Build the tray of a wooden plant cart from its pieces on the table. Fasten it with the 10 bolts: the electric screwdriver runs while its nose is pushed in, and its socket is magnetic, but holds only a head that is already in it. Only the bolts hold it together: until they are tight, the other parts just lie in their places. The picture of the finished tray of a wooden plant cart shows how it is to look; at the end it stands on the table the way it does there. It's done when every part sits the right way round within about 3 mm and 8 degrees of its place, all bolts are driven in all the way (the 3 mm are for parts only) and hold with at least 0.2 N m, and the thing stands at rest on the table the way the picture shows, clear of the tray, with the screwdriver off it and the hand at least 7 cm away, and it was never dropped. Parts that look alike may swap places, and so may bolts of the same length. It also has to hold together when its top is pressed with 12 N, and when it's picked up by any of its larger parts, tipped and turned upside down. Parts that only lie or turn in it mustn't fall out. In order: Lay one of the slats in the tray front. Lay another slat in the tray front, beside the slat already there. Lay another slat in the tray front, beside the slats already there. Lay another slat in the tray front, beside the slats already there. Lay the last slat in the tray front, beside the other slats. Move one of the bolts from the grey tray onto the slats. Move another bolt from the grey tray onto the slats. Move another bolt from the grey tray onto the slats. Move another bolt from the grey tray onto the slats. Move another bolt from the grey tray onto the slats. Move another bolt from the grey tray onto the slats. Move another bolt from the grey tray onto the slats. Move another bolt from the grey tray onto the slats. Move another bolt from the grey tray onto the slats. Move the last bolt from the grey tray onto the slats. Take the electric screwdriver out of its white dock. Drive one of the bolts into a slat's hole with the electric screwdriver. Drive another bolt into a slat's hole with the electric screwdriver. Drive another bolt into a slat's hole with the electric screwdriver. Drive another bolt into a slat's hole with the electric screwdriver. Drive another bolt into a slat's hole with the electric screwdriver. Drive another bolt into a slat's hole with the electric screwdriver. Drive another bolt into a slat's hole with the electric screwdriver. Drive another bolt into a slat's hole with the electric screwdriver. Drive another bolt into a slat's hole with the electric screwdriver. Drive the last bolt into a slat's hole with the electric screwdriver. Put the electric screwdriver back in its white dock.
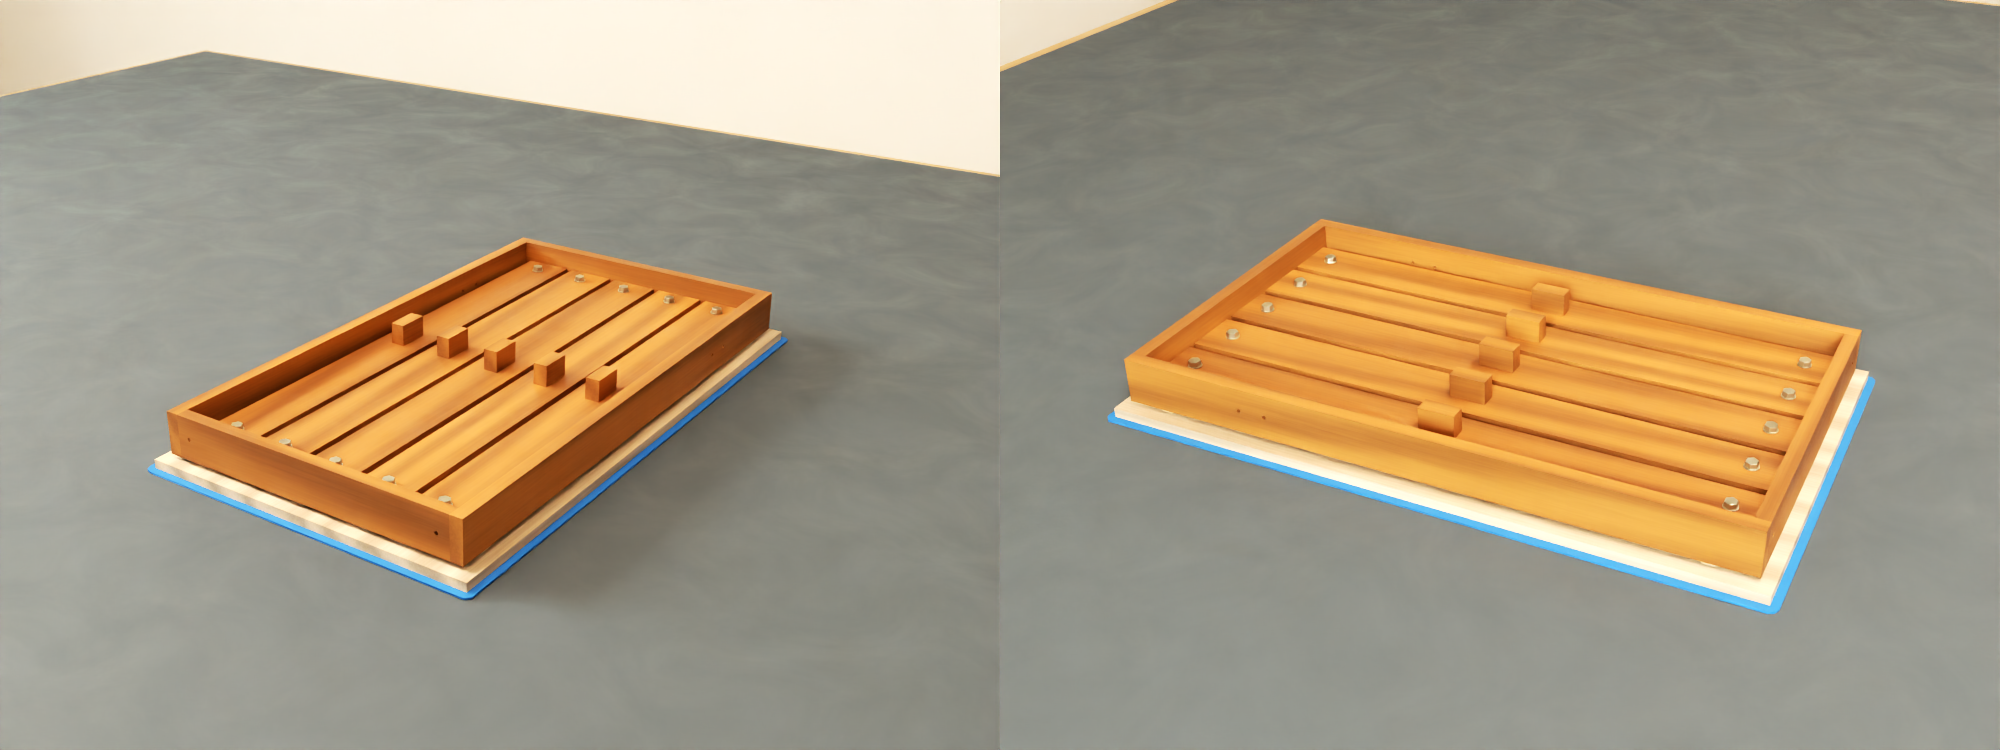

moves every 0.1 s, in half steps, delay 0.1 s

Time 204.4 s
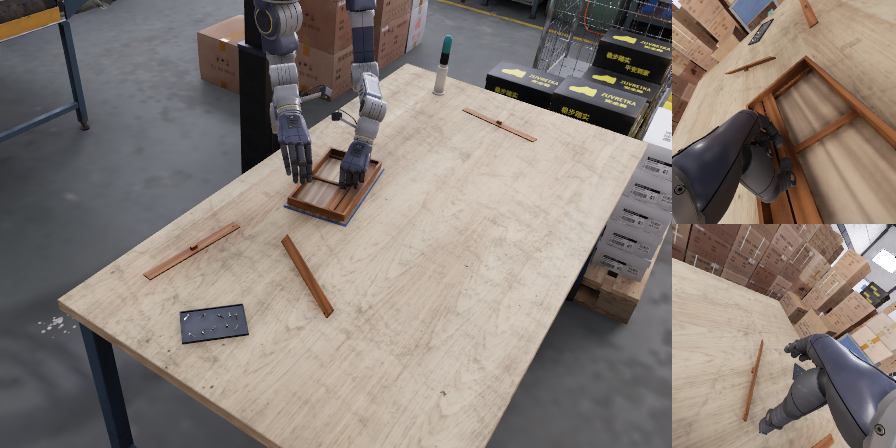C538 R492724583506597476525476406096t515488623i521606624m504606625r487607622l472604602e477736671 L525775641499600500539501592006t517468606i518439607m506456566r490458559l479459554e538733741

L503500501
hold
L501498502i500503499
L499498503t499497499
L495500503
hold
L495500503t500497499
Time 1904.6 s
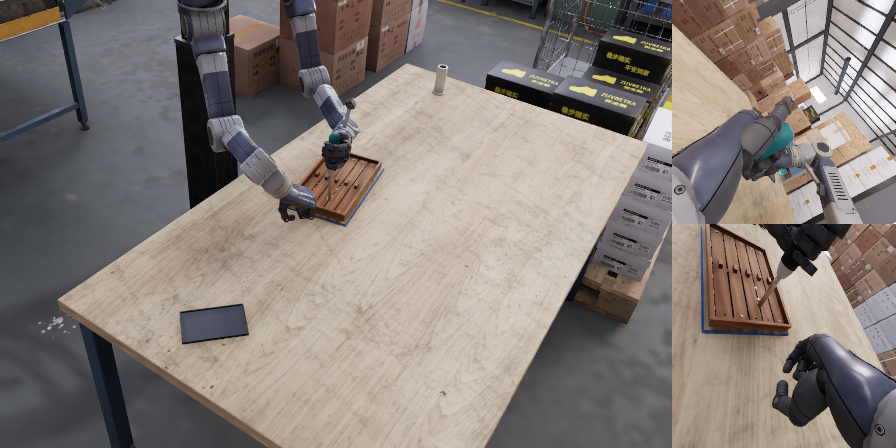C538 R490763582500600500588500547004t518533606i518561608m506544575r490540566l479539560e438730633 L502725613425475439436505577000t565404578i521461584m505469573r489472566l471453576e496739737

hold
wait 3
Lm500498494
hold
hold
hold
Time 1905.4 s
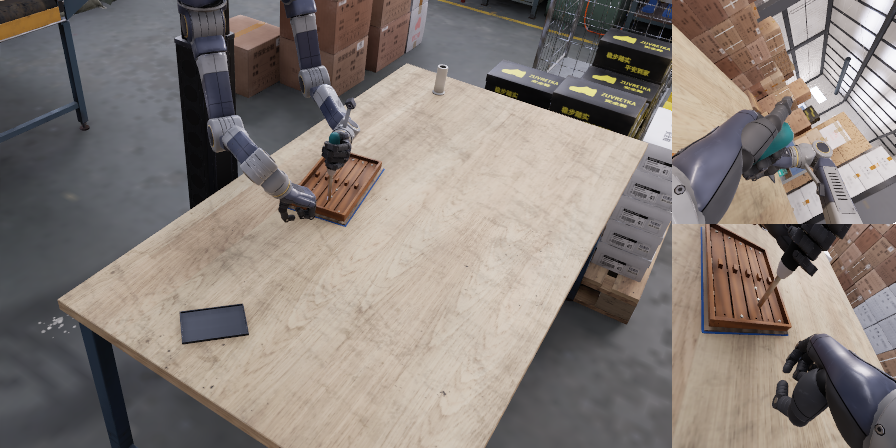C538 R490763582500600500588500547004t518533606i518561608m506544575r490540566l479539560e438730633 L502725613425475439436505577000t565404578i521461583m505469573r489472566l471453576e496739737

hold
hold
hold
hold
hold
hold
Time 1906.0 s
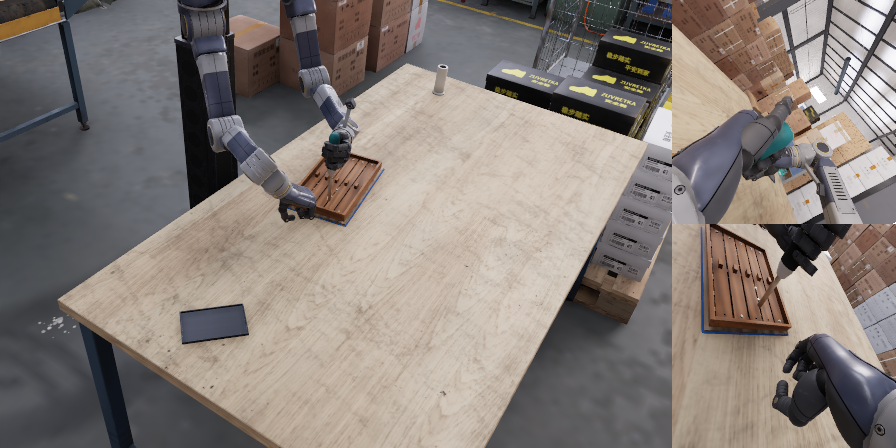C538 R490763582500600500588500547004t518533606i518561608m506544575r490540566l479539560e438730633 L502725613425475439436505577000t565404578i521461583m505469573r489472566l471453576e496739737

hold
hold
hold
hold
hold
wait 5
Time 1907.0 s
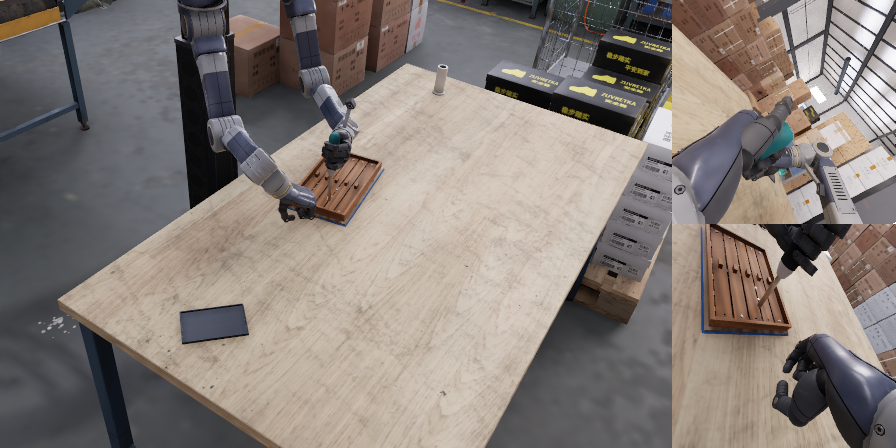C538 R490763582500600500588500547004t518533606i518561608m506544575r490540566l479539560e438730633 L502725613425475439436505577000t565404578i521461583m505469573r489472566l471453576e496739737

hold
hold
hold
hold
hold
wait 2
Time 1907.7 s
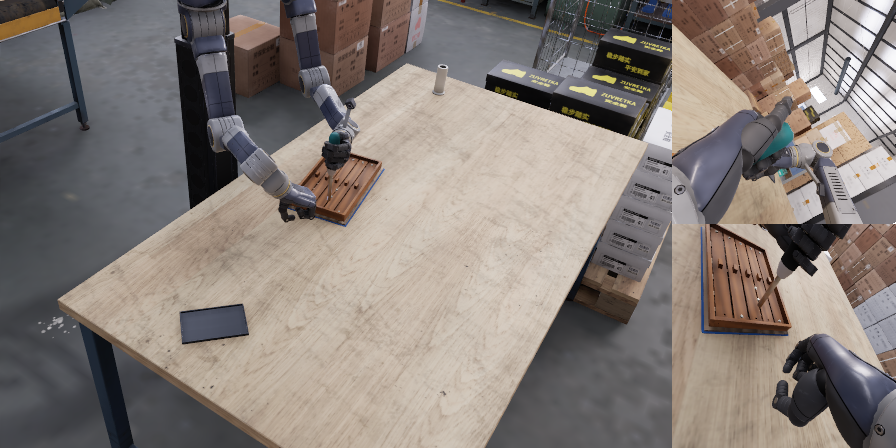C538 R490763582500600500588500547004t518533606i518561608m506544575r490540566l479539560e438730633 L502725613425475439436505577000t565404578i521461583m505469573r489472566l471453576e496739737

hold
hold
hold
hold
hold
hold
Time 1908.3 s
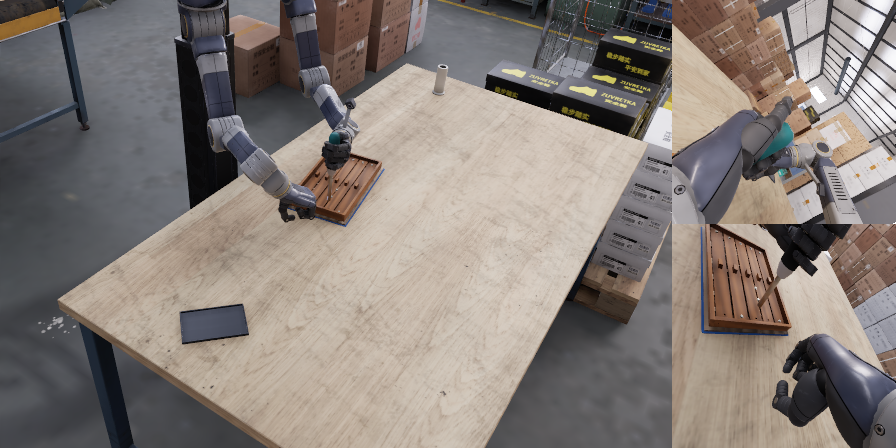C538 R490763582500600500588500547004t518533606i518561608m506544575r490540566l479539560e438730633 L502725613425475439436505577000t565404578i521461583m505469573r489472566l471453576e496739737

hold
hold
hold
hold
hold
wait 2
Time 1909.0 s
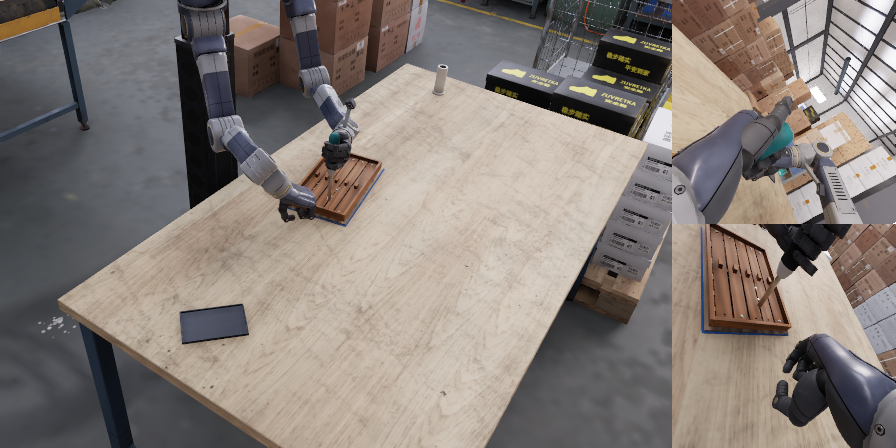C538 R490763582500600500588500547004t518533606i518561608m506544575r490540566l479539560e438730633 L502725613425475439436505577000t565404578i521461583m505469573r489472566l471453576e496739737

hold
hold
hold
hold
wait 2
L500494504
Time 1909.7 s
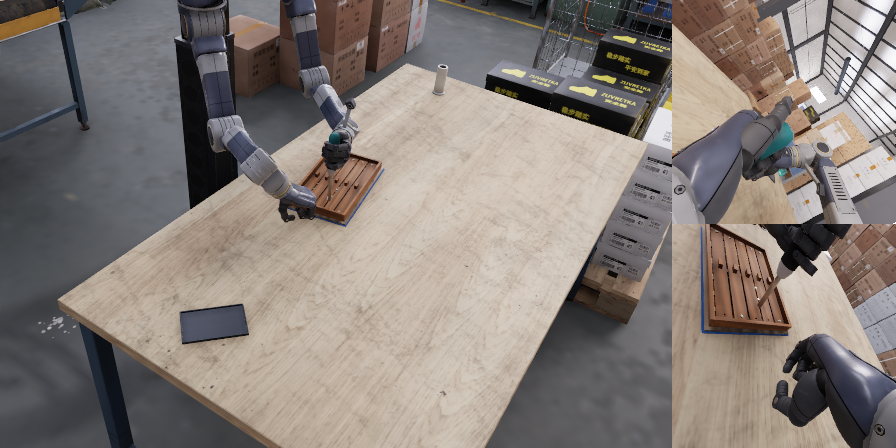C538 R490763582500600500588500547004t518533606i518561608m506544575r490540566l479539560e438730633 L502725613425475439436505577000t565404578i521461583m505469573r489472566l471453576e496739737

L500488504
L498480504
L496476505
L485476507499500498500
L471480507497500499500
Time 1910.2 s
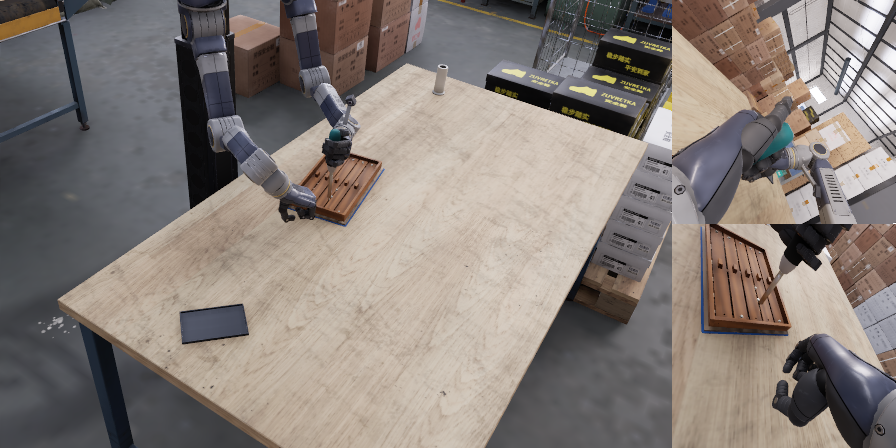C538 R490763582500600500588500547004t518533606i518561608m506544575r490540566l479539560e438730633 L502722613425475439436505576000t565404578i521461583m505469573r489472566l471453576e497739737

L450488503
L434494501
L431498499
L435498498m500498494
L448498500
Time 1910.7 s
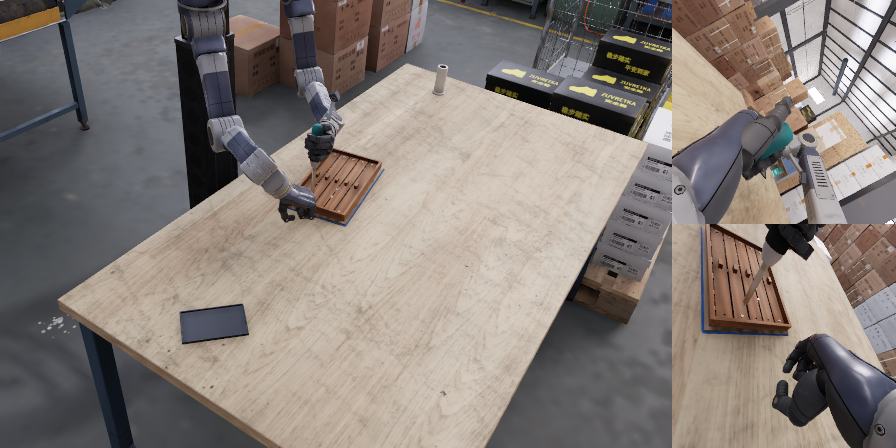C538 R490763582500600500588500547004t518533606i518561608m506544575r490540566l479539560e438730633 L488720613425474439436506576000t565404578i521461583m505469572r489472566l471453576e491741740

L463500502
L481500503
hold
hold
hold
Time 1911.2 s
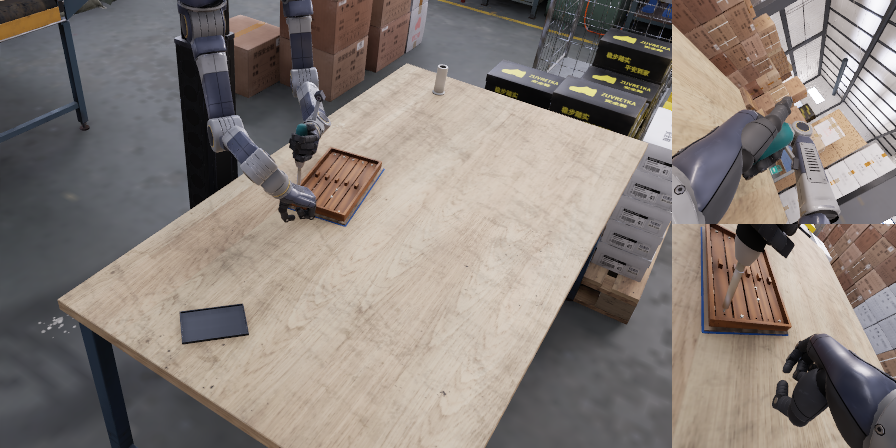C538 R490763582500600500588500547004t518533606i518561608m506544575r490540566l479539560e438730633 L480720613425474439436506576000t565404578i521461583m505469572r489472566l471453576e488741740

hold
hold
hold
hold
hold
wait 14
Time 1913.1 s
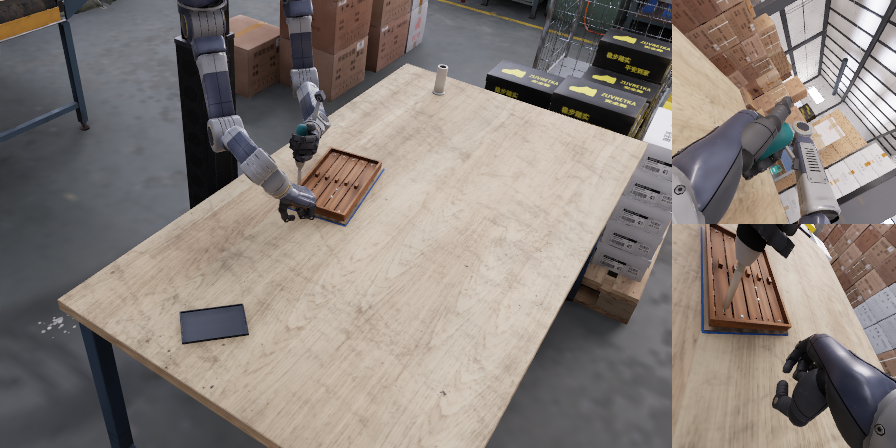C538 R490763582500600500588500547004t518533606i518561608m506544575r490540566l479539560e438730633 L480720613425474439436506576000t565404578i521461583m505469572r489472566l471453576e488741740

hold
hold
hold
hold
hold
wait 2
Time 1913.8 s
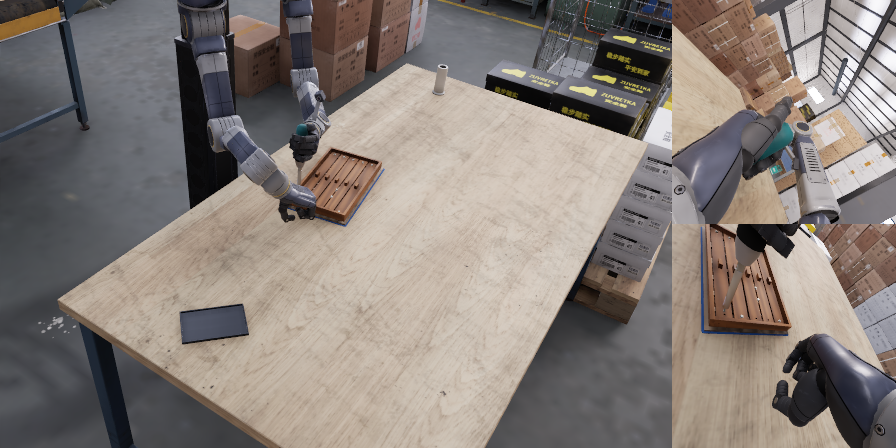C538 R490763582500600500588500547004t518533606i518561608m506544575r490540566l479539560e438730633 L480720613425474439436506576000t565404578i521461583m505469572r489472566l471453576e488741740

hold
hold
hold
hold
hold
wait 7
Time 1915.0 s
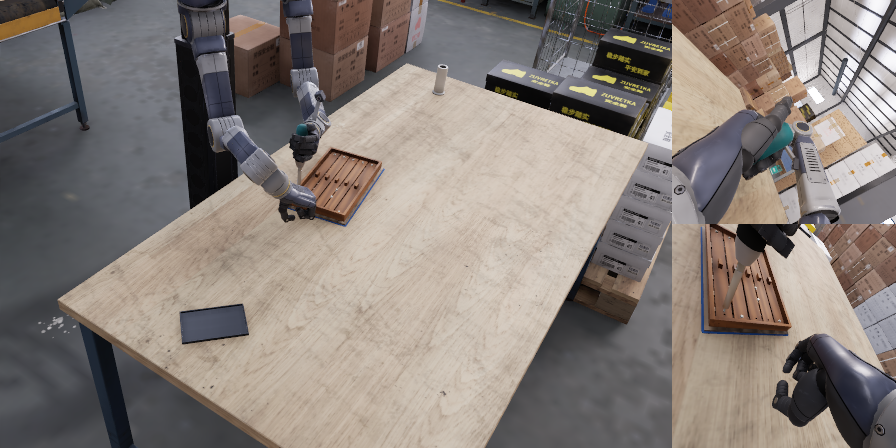C538 R490763582500600500588500547004t518533606i518561608m506544575r490540566l479539560e438730633 L480720613425474439436506576000t565404578i521461583m505469572r489472566l471453576e488741740

hold
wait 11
L498500501
L500502500
L502504499
L500504500
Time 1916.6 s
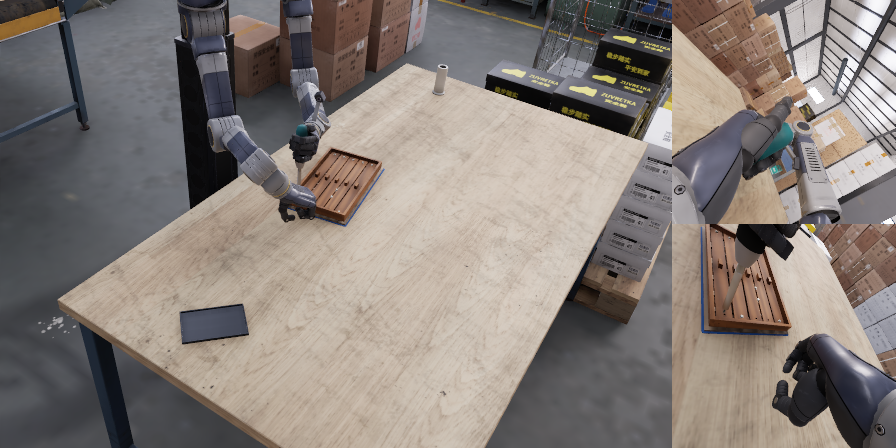C538 R490763582500600500588500547004t518533606i518561608m506544575r490540566l479539560e438730633 L480721613425474439436506576000t565404578i521461583m505469572r489472566l471453576e488741740

L498502501
L497502502
L498502504
L499502503
L499502503
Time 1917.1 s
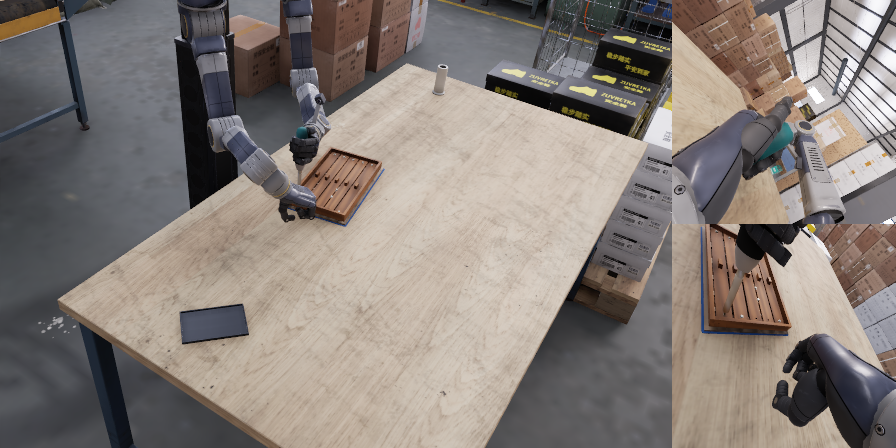C538 R490763582500600500588500547004t518533606i518561608m506544575r490540566l479539560e438730633 L480722612425474439436506576000t565404578i521461583m505469572r489472566l471453576e488741740

hold
L499498503
hold
hold
hold
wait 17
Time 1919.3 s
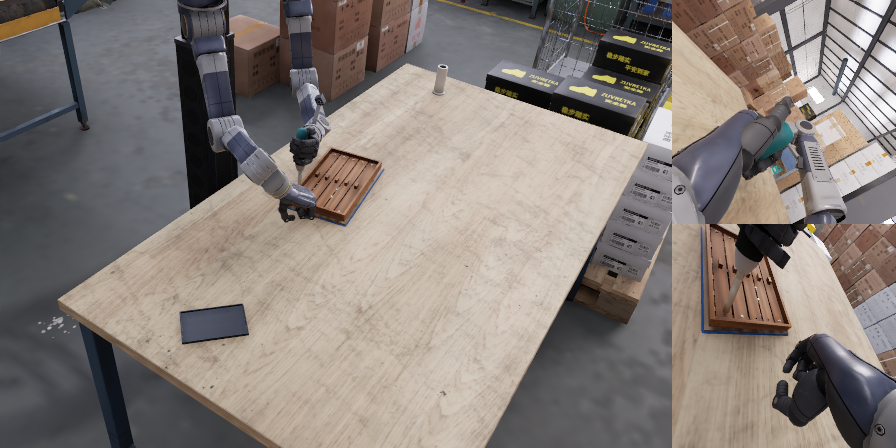C538 R490763582500600500588500547004t518533606i518561608m506544575r490540566l479539560e438730633 L480723612425474439436506576000t565404578i521461583m505469572r489472566l471453576e488741740

hold
hold
hold
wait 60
L499500503
L499504503
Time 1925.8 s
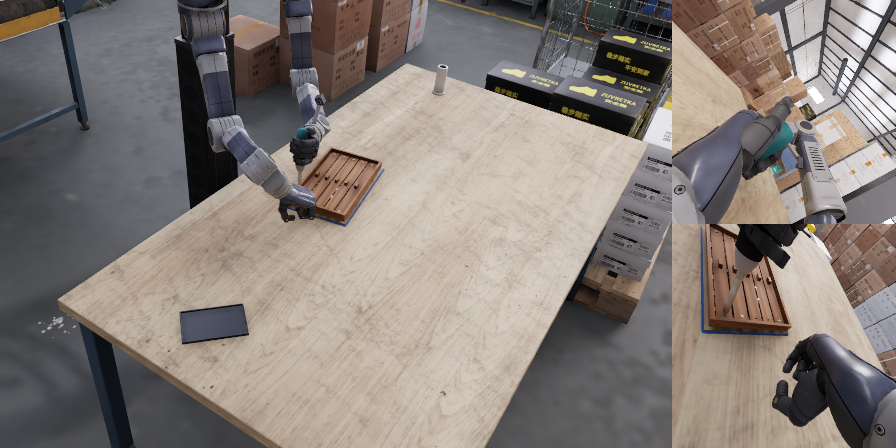C538 R490763582500600500588500547004t518533606i518561608m506544575r490540566l479539560e438730633 L480723612425474439436506576000t565404578i521461583m505469572r489472566l471453576e488741740

L499508503
L499508503
L499506503
L498508501
hold
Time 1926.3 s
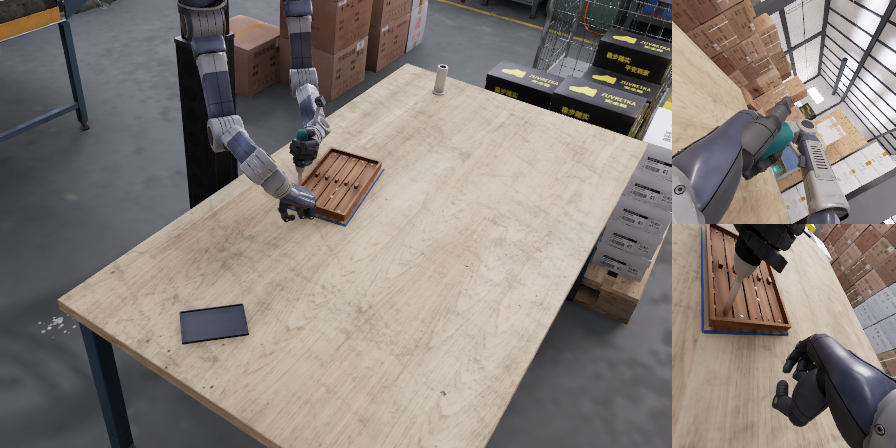C538 R490763582500600500588500547004t518533606i518561608m506544575r490540566l479539560e438730633 L480724612425474439436506576000t565404578i521461583m505469572r489472566l471453576e488741739

L499506503
L500506504
hold
hold
L502508503
hold
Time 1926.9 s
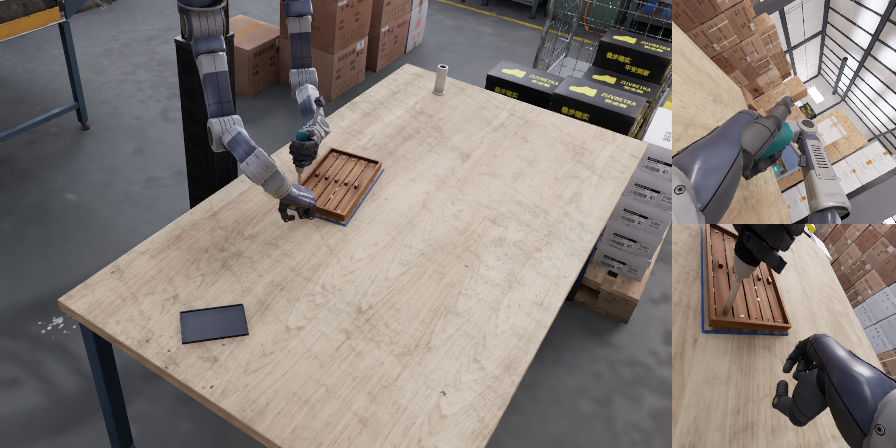C538 R490763582500600500588500547004t518533606i518561608m506544575r490540566l479539560e438730633 L480725612425475439436507576000t565404578i521461583m505469572r489472566l471453576e488741739

hold
hold
hold
L499508503
hold
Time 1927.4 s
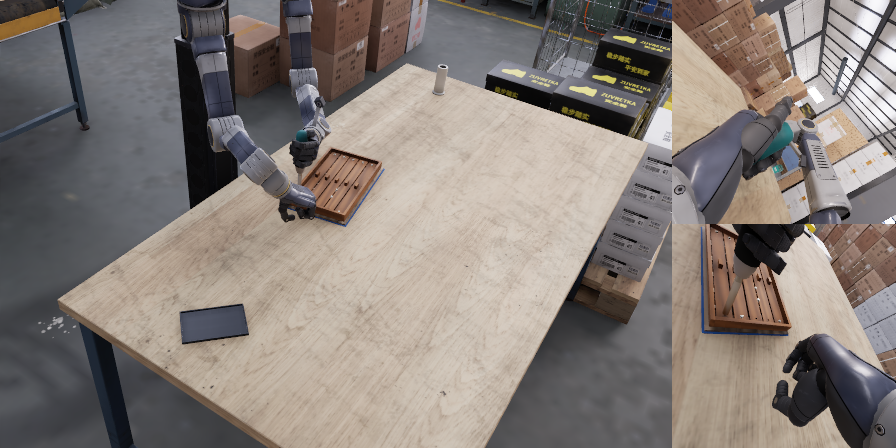C538 R490763582500600500588500547004t518533606i518561608m506544575r490540566l479539560e438730633 L480725612425475439436506576000t565404578i521461583m505469572r489472566l471453576e488741739

hold
hold
hold
hold
hold
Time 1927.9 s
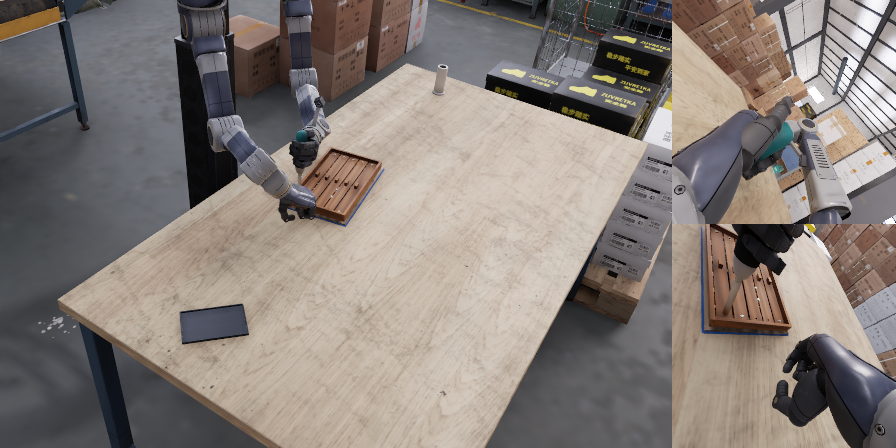C538 R490763582500600500588500547004t518533606i518561608m506544575r490540566l479539560e438730633 L480725612425475439436506576000t565404578i521461583m505469572r489472566l471453576e488741739

hold
L501508502
hold
hold
L500508504
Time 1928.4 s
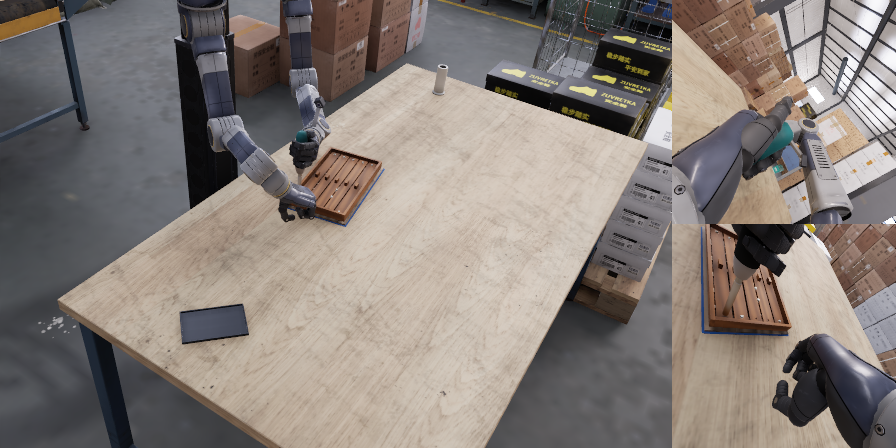C538 R490763582500600500588500547004t518533606i518561608m506544575r490540566l479539560e438730633 L480725612425475439436506576000t565404578i521461583m505469572r489472566l471453576e488741739

hold
hold
hold
L499508503
hold
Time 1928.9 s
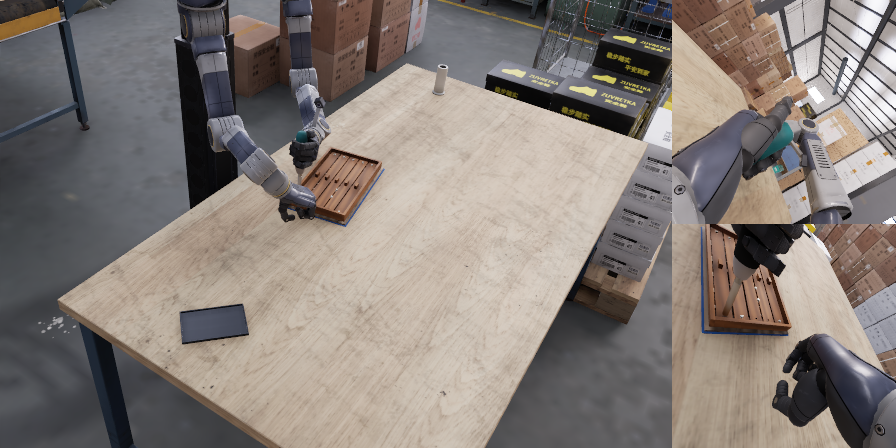C538 R490763582500600500588500547004t518533606i518561608m506544575r490540566l479539560e438730633 L480725612425475439436506576000t565404578i521461583m505469572r489472566l471453576e488741739

hold
hold
L500508504
hold
hold
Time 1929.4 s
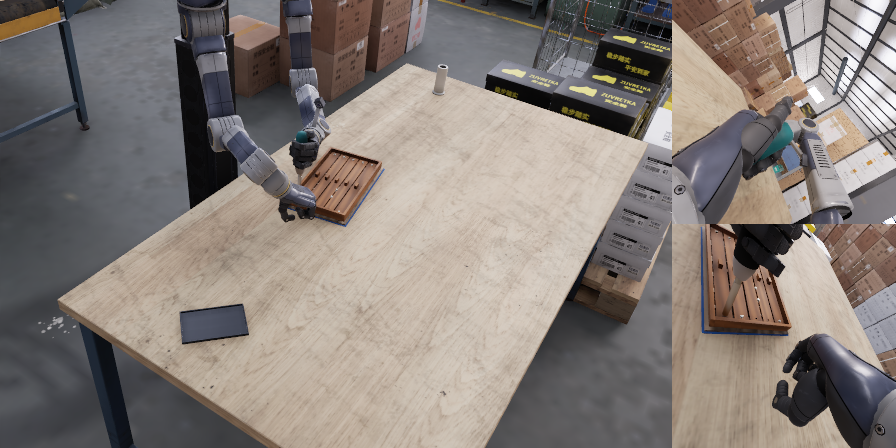C538 R490763582500600500588500547004t518533606i518561608m506544575r490540566l479539560e438730633 L480726612425475439436506576000t565404578i521461583m505469572r489472566l471453576e487741739

L499508503
hold
hold
hold
hold
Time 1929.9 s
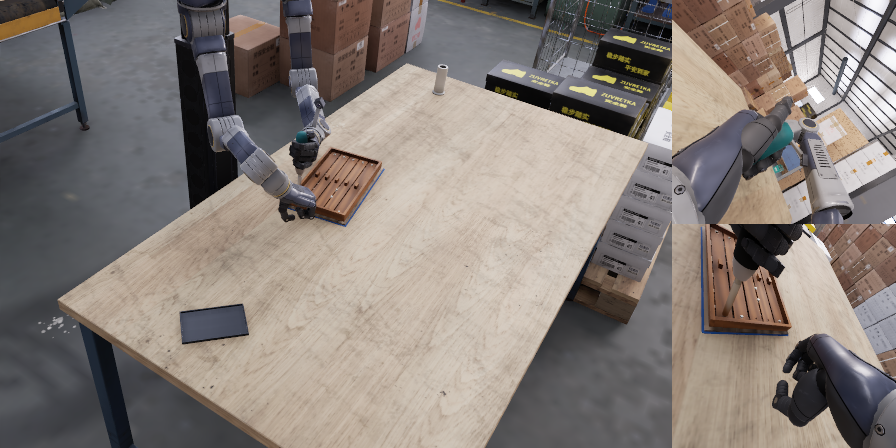C538 R490763582500600500588500547004t518533606i518561608m506544575r490540566l479539560e438730633 L480726612425475439436506576000t565404578i521461583m505469572r489472566l471453576e487741739

hold
L500508504
hold
hold
hold
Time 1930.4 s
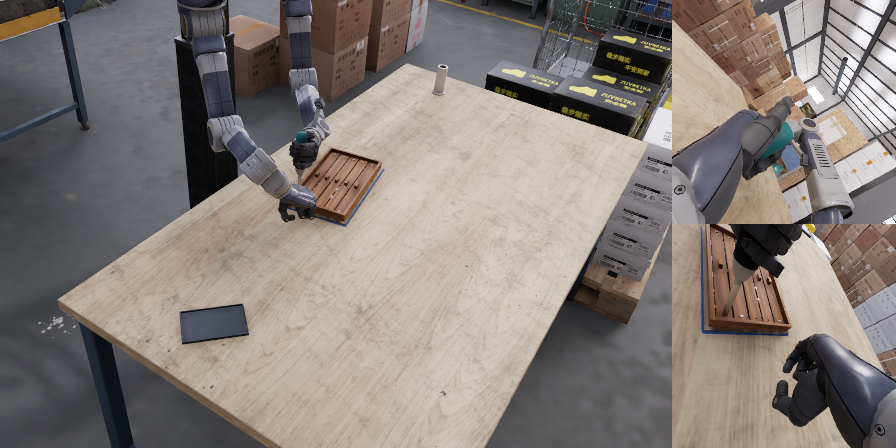C538 R490763582500600500588500547004t518533606i518561608m506544575r490540566l479539560e438730633 L480726612425475439436506576000t565404578i521461583m505469572r489472566l471453576e487741739

hold
hold
hold
L499506503500500500500
hold
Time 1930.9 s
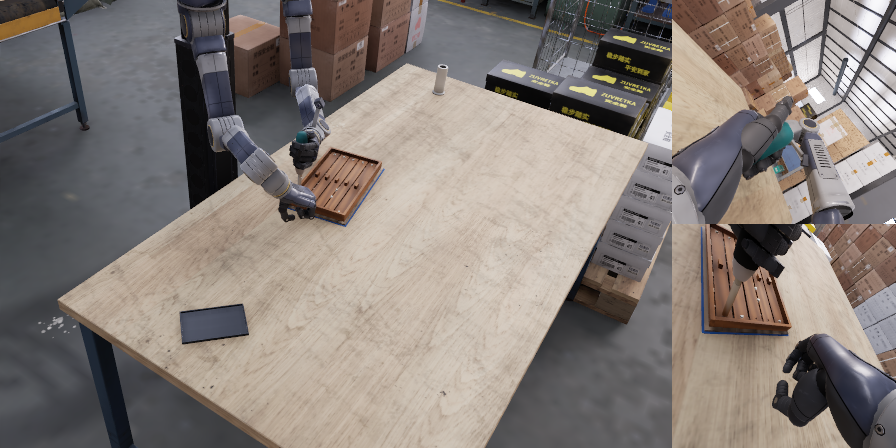C538 R490763582500600500588500547004t518533606i518561608m506544575r490540566l479539560e438730633 L480726612425475439435506576000t565404578i521461584m505469572r489471566l471453576e487741739

hold
hold
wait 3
L500500504
L508496505500500504500
L533496503501500521500
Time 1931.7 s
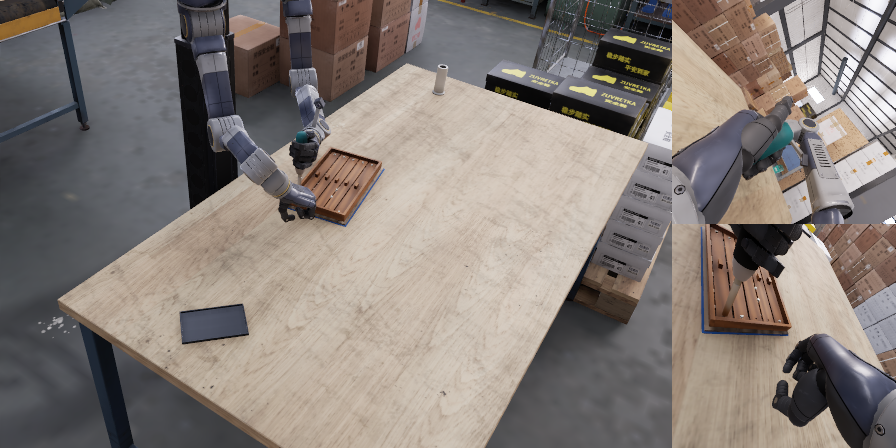C538 R490763582500600500588500547004t518533606i518561608m506544575r490540566l479539560e438730633 L480725612425475439436507576000t565404578i521461584m505469572r489472566l471453576e487741739

L555496501501500532500
L562498501502500537500
L562502501503500538500e515496490
L560506502502500537500m500498494
L552506503501498532500
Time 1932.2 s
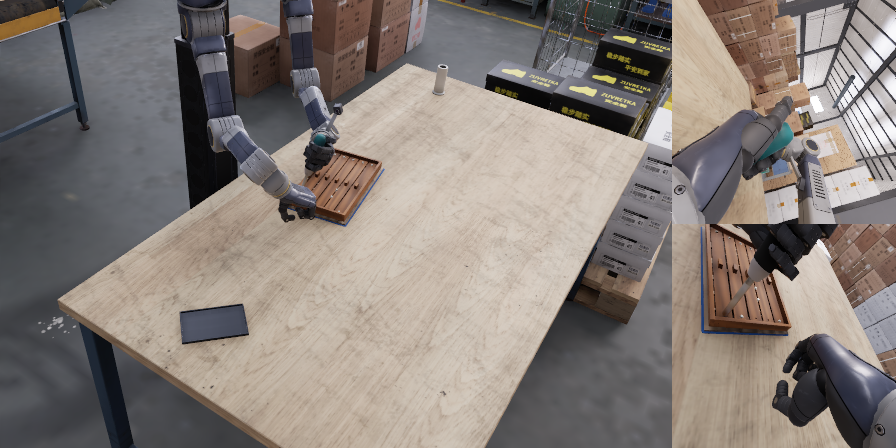C538 R490763582500600500588500547004t518533606i518561608m506544575r490540566l479539560e438731633 L494724612435456439437488576000t565404578i521461583m505469572r489472566l471453576e489741738

L536504501502498522500
L517498501500500512500
L499484503500500500500r500499496
L486476504501500490500
L490480506500500486500
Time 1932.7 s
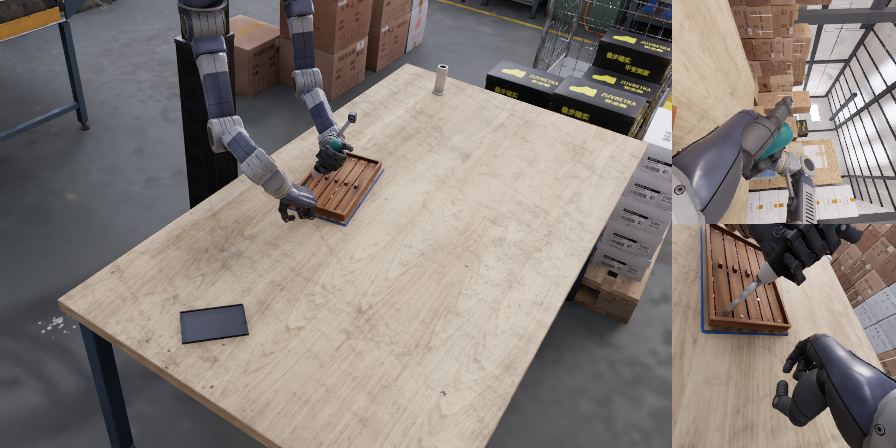C538 R490763582500600500588500547004t518533606i518561608m506544575r490540566l479539560e438731633 L502724611444445438439477576000t565404578i521461583m505470572r489472566l471453576e490740736

L499490510501500483500
L505494516501500478500
L507494519497500473500
L507490519497500469500
L507490519497500466500
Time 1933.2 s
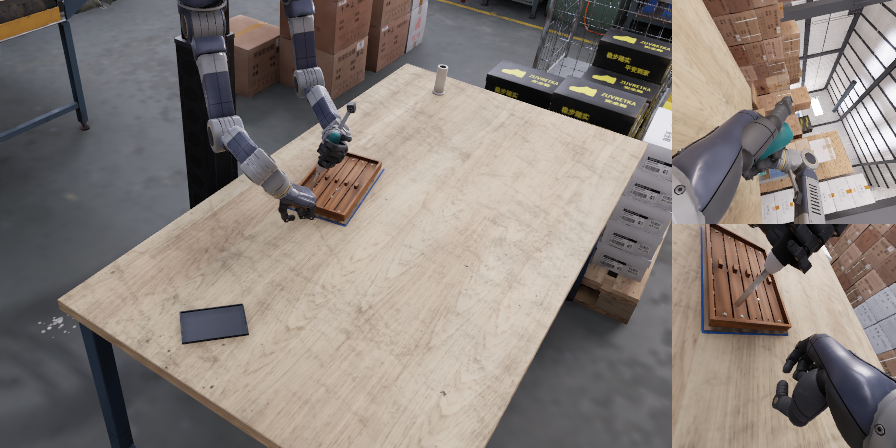C538 R490763582500600500588500547004t518533606i518561608m506544575r490540566l479539560e438731633 L502722614435456438436489576000t565404578i521461583m505470572r489472565l471453576e492740739

L507490519497500469500
L505494516498500475500
L505500511498500482500
L500502507500502488500
hold
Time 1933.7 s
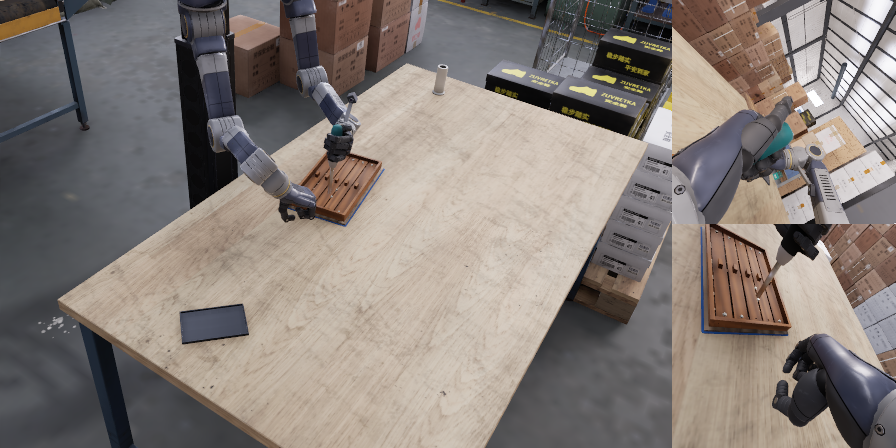C538 R490763582500600500588500547004t518533606i518561608m506544575r490540566l479539560e438731633 L503722618426472439435507576000t565404578i521461583m505470572r489472565l471453576e495740741

L499498503m500498494
hold
hold
hold
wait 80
L499502503
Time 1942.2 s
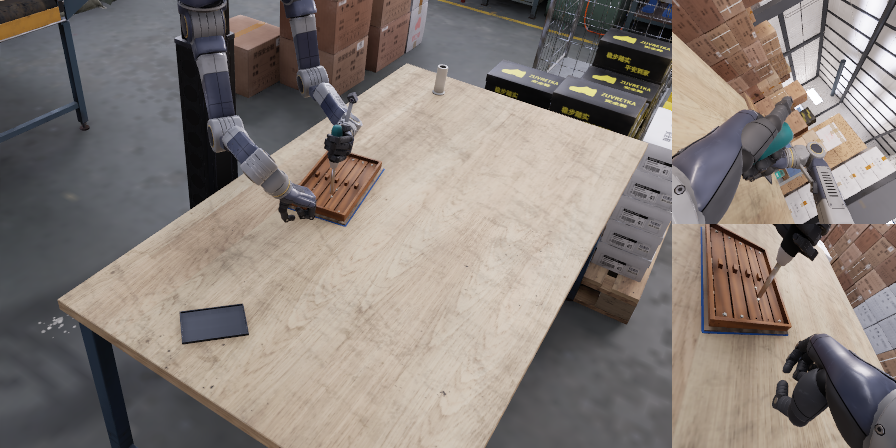C538 R490763582500600500588500547004t518533606i518561608m506544575r490540566l479539560e438731633 L503722618425474439436508576000t565404578i521461583m505470571r489472565l471453575e495740740

L499506503
L498504501
L499502503
L499500503
hold
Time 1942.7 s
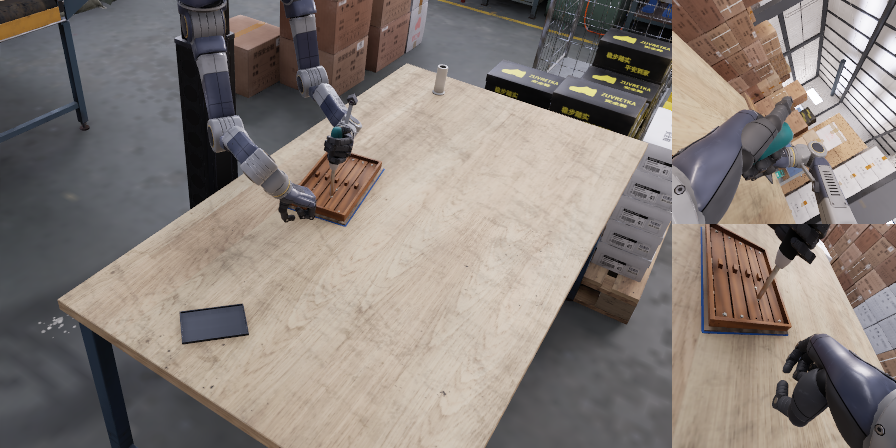C538 R490763582500600500588500547004t518533606i518561608m506544575r490540566l479539560e438731633 L503724618425474439436508576000t565404578i521461583m505470571r489472565l471453575e495740740

hold
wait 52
L501496502
hold
L501498502
hold
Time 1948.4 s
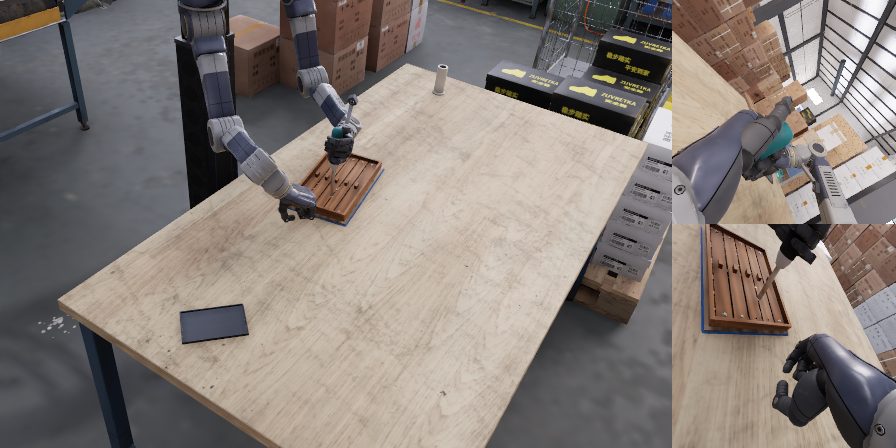C538 R490763582500600500588500547004t518533606i518561608m506544575r490540566l479539560e438731633 L504724618425474439436508576000t565404578i521461583m505470571r489472565l471453575e495740740

hold
hold
hold
L499498503
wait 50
L497494502
hold
L497498502
L499502503
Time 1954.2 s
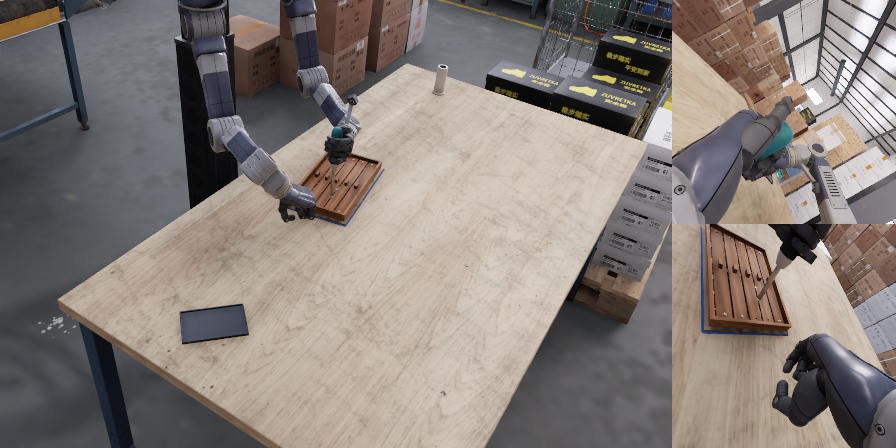C538 R490763582500600500588500547004t518533606i518561608m506544575r490540566l479539560e438731633 L503724617425474439436508576000t565404578i521461583m505470571r489472565l471453575e495740740

L499500503
hold
hold
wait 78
L499500503
hold
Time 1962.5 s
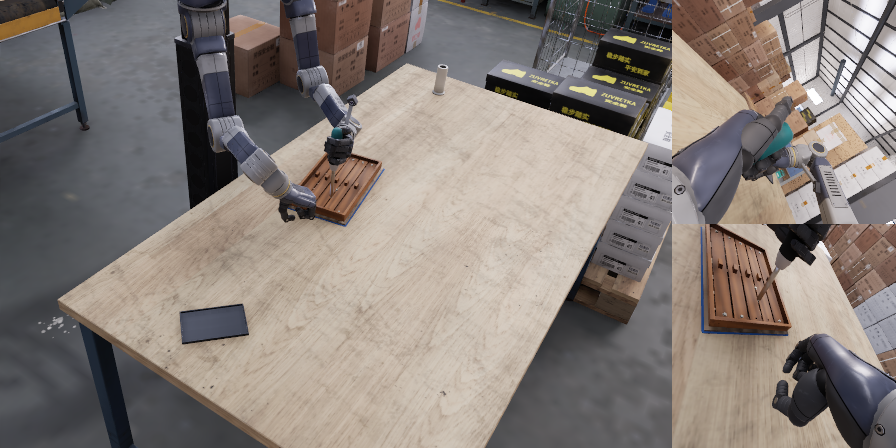C538 R490763582500600500588500547004t518533606i518561608m506544575r490540566l479539560e438731633 L503724617425474439436508576000t565404578i521461583m505470571r489472565l471453575e495740740

L499500503
L498502501
L497502502
L497504502
L498506501
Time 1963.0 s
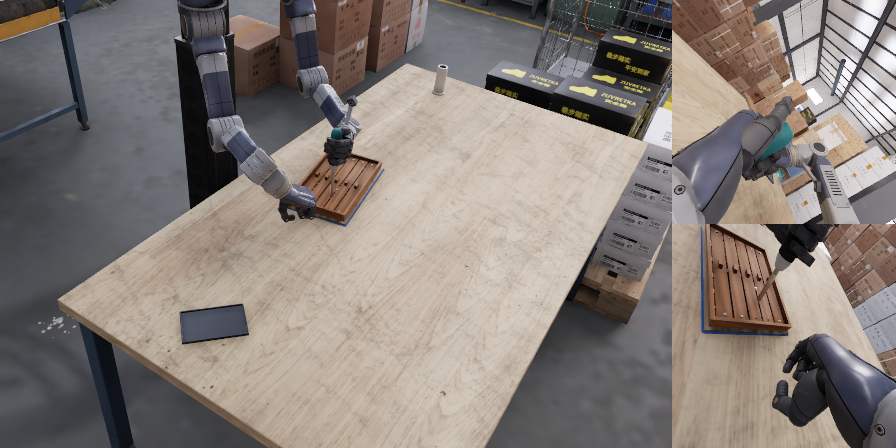C538 R490763582500600500588500547004t518533606i518561608m506544575r490540566l479539560e438731633 L503725617425474439436508576000t565404578i521461583m505470571r489472565l471453575e495740740

L498506501
hold
hold
L499506503
hold
hold
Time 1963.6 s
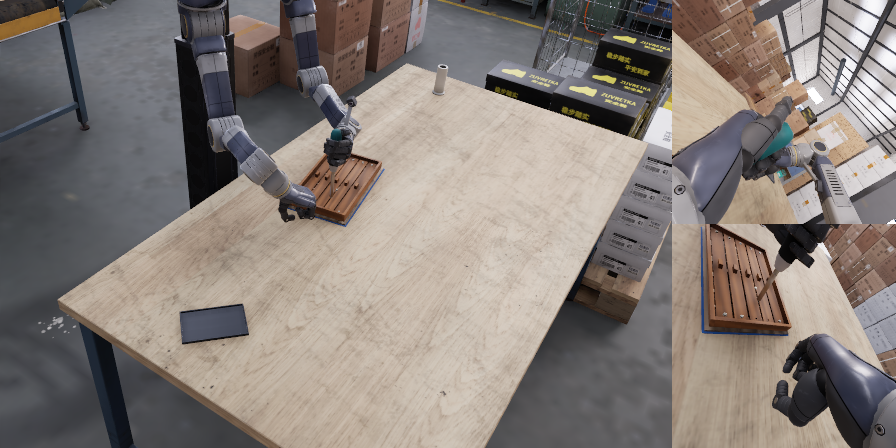C538 R490763582500600500588500547004t518533606i518561608m506544575r490540566l479539560e438731633 L503725617425475439436508576000t565404578i521461583m505470571r489472565l471453575e495740739

hold
hold
hold
hold
hold
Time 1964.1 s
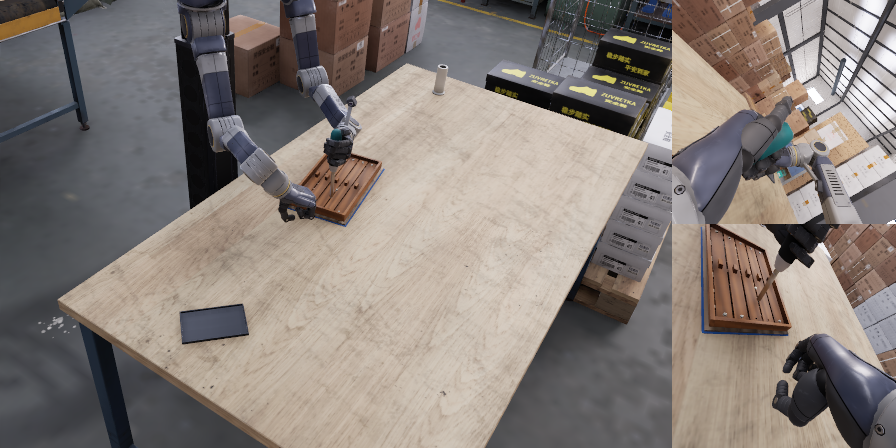C538 R490763582500600500588500547004t518533606i518561608m506544575r490540566l479539560e438731633 L503725617425475439436508576000t565404578i521461583m505470571r489472565l471453575e495740739

hold
L499506503
hold
hold
L498506504
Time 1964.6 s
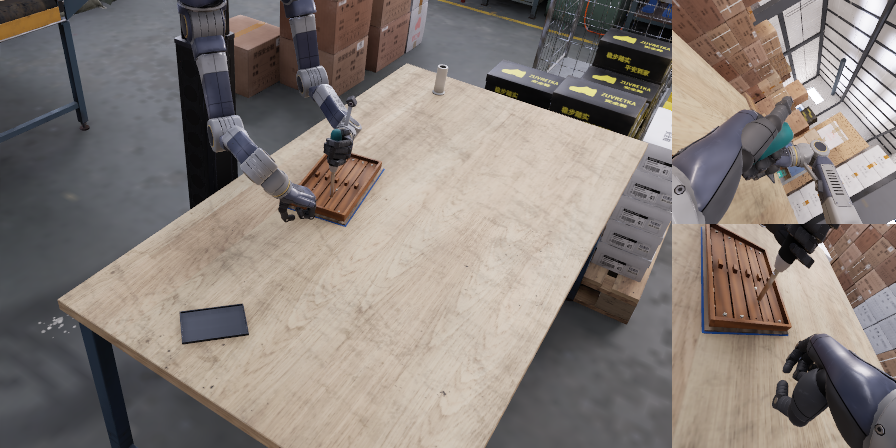C538 R490763582500600500588500547004t518533606i518561608m506544575r490540566l479539560e438731633 L503725617425475439436508576000t565404578i521461583m505470571r489472565l471453575e495740739

hold
hold
hold
L500504504
L500500504
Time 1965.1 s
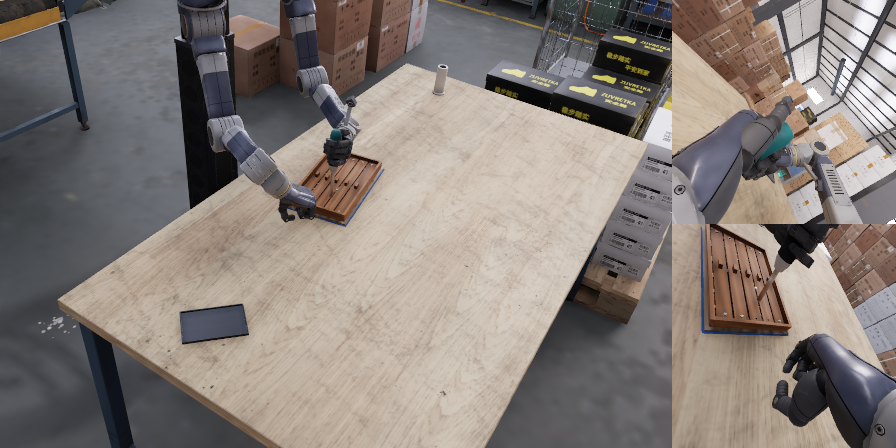C538 R490763582500600500588500547004t518533606i518561608m506544575r490540566l479539560e438731633 L503725617425475439436508576000t565404578i521461583m505470571r490472565l471453575e495740739

L502500503
L502500503
hold
hold
hold
